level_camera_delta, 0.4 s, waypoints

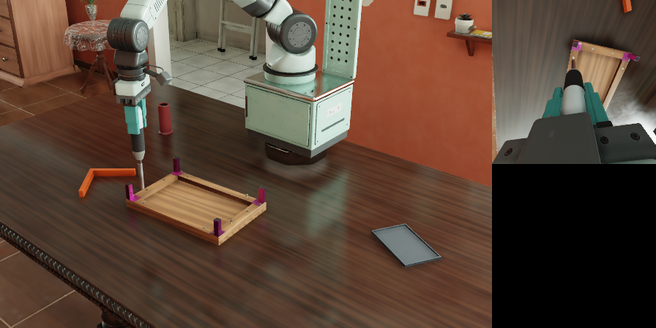R -268 572 1326, 0 100 0, 23 0 97, 32. Camera 815, 0 46 89, 100 0 0

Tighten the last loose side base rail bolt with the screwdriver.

R501487500500500500468
